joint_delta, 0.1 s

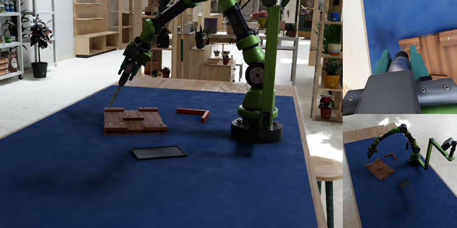R joints 9 25 -13 98 7 32 39, 516 -173 162, 50 -14 -85, -85 -24 -46, 37. Camera -34 1545 434, 20 -95 -23, -98 -21 2

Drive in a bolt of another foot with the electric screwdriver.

R464521464431429603515463
